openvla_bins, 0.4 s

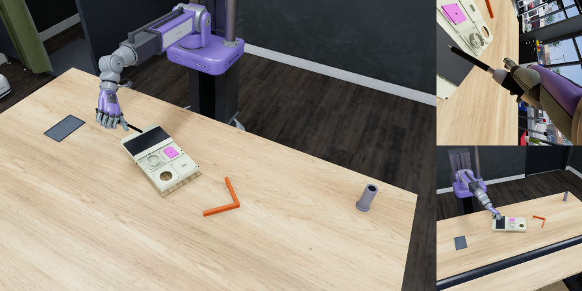R -409 -62 1261, -45 80 39, 49 59 -64, 0, tips 65 95 79, 21 44 87, 5 36 82, -11 35 78, -27 40 74. Base. Camera 1021, 1 -71 -71

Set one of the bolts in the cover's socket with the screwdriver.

151 132 99 103 78 121 0 128 128 128 128 128 128 128 128 128 128 128 128 128 128 128 128 128 128
